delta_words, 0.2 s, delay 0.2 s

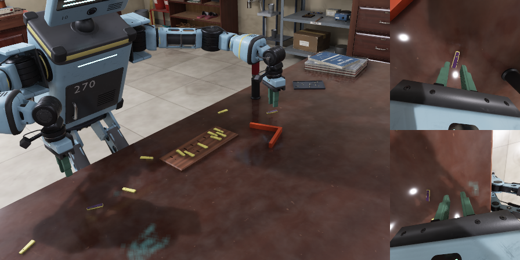R -459 629 944, 0 100 0, -69 0 73, 26. L 281 683 1436, 0 100 -1, -33 1 95, 26. Base. Camera 731, -4 48 88, 100 8 0

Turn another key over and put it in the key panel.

L left 16 down 28 near 5 cw 1 B500500500
